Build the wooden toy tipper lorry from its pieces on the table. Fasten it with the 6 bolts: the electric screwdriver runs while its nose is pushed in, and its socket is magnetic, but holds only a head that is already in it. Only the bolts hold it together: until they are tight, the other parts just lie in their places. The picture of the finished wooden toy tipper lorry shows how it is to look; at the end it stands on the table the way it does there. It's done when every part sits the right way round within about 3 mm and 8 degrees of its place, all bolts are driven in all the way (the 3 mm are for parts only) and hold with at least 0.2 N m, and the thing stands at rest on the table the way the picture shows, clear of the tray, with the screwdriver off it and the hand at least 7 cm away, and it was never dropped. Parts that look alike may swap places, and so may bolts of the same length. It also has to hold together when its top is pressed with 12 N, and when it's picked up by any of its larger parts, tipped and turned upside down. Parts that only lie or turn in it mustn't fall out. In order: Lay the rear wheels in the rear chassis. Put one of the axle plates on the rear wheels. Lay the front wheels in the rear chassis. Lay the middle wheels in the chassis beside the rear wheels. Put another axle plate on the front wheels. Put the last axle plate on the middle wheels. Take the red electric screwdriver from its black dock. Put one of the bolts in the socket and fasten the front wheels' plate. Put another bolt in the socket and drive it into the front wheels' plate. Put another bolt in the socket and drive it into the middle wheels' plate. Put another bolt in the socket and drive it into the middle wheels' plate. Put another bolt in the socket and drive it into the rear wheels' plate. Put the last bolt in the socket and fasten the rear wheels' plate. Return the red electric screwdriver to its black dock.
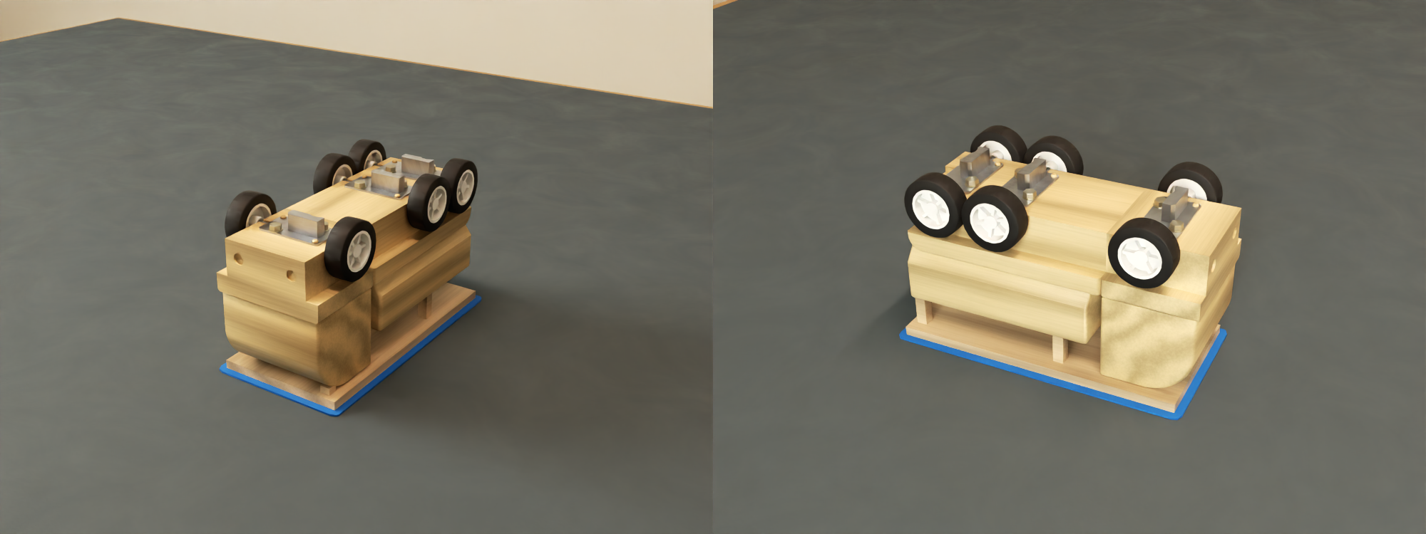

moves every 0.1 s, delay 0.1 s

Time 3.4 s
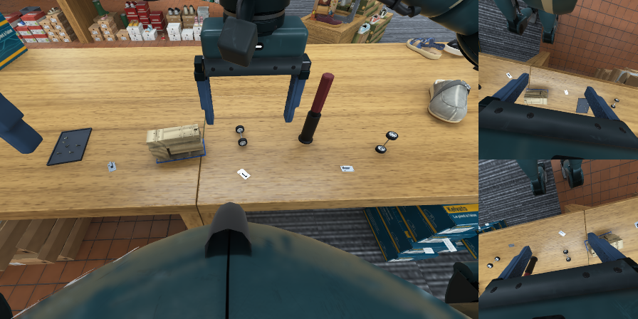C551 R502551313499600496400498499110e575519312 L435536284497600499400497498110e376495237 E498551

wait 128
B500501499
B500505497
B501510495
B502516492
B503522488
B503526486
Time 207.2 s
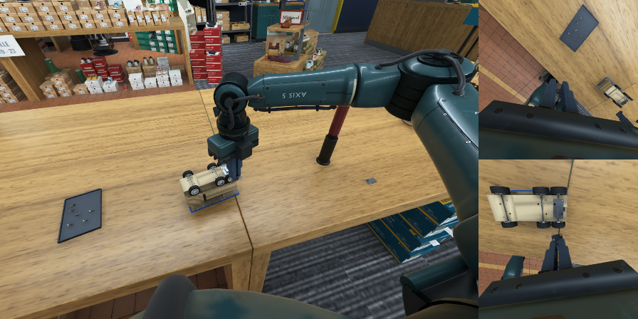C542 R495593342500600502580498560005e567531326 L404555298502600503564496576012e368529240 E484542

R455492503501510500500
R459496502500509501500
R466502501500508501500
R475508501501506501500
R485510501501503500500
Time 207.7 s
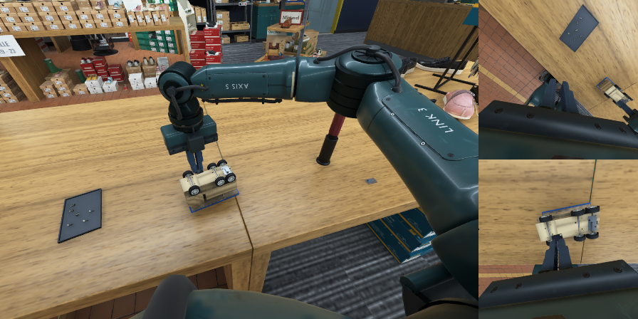C542 R472590343501600502590498544005e544531327 L404555298502600503564496576012e368529240 E484542

R493510501500501500500
R498508501
hold
hold
hold
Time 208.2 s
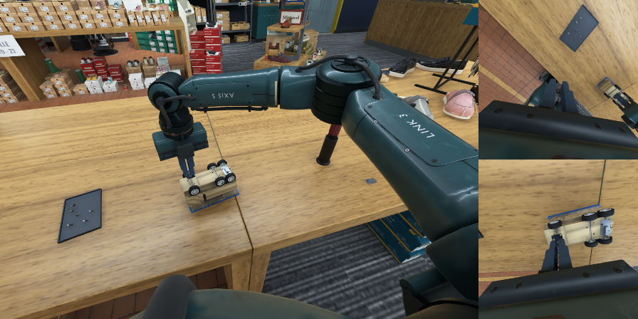C542 R468594343501600503591498542005e539533327 L404555298502600503564496576012e368529240 E484542

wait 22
R500501500
R500503499
R501506498
R501511498
R501514499
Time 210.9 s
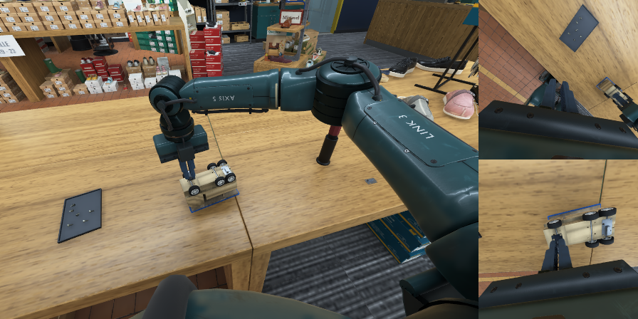C542 R468596343501600503591498542005e540534327 L404555298502600503564496576012e368529240 E484542

R501512500
R500509500
R500506500
hold
hold
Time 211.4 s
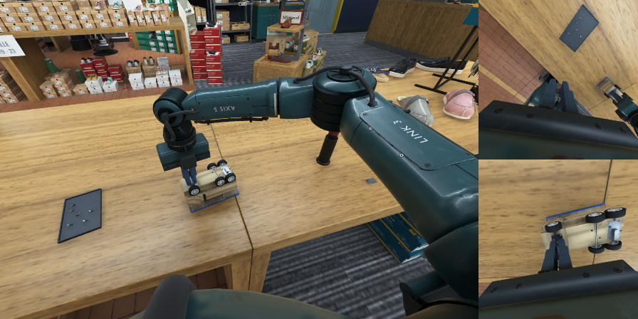C542 R468601343501600503591498542005e540537327 L404555298502600503564496576012e368529240 E484542

hold
hold
hold
hold
hold
R500501500
hold
R500502500
hold
R500503500
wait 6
R500502501
R499502502
R498501502
R497501500
R497501499
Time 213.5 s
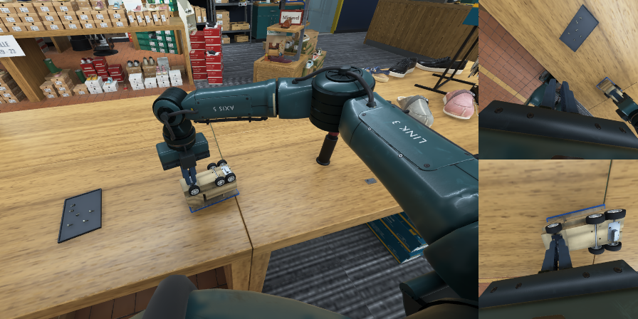C542 R468601343501600503591498542005e539537327 L404555298502600503564496576012e368529240 E484542

R498501498
R500501497
R502501497
R503501499
hold
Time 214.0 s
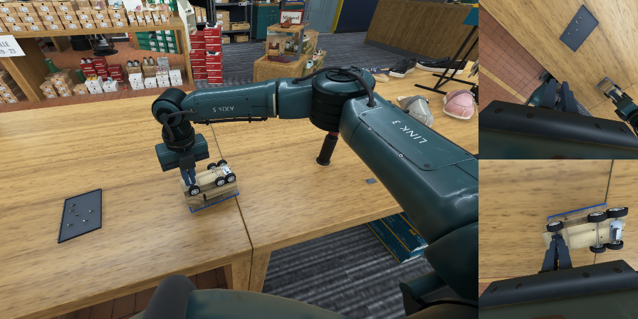C542 R468601342501600503591498542005e539537327 L404555298502600503564496576012e368529240 E484542

R500501501
R499502501
R499503501
R499504501
hold
hold
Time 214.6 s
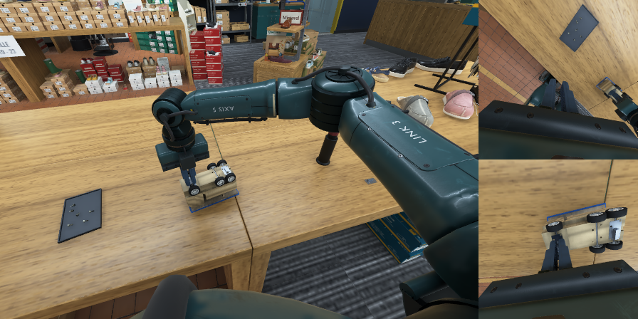C542 R468601342501600503591498542005e539537327 L404555298502600503564496576012e368529240 E484542

hold
hold
hold
R500502500500500500514
R500502500500500500507
hold
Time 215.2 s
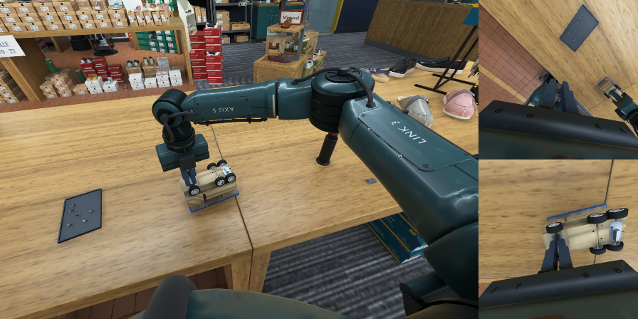C542 R468602343501600503591498541010e539537327 L404555298502600503564496576012e368529240 E484542

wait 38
R500500500
R500496500
R501488500
R503479500500501500506
R510476502500504500500
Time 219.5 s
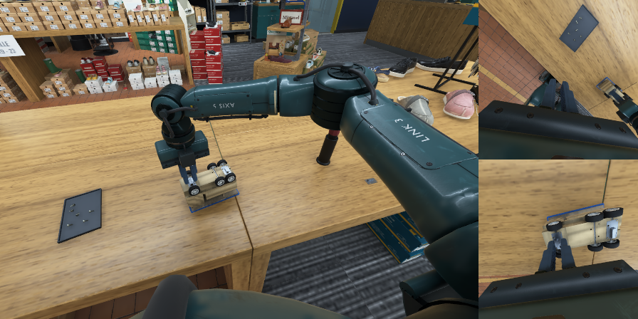C542 R468598342501600503591498541012e540536327 L404555298502600503564496576012e368529240 E484542

R520479504500508500500
R532486505500511500500
R543493506500515500500e541491501
R548498506499517500500
R547500505499518500500
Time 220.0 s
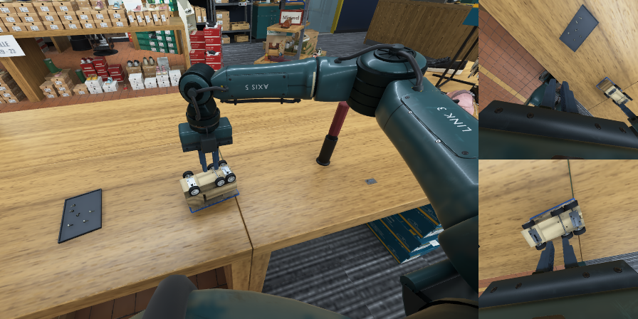C542 R485591345501600503598498522018e554530328 L404556298502600503564496576012e368529240 E484542

R547501505500518499500
R548501506500518499500
R548502507500518500500
R548503507500518500500
R548503507499517499500
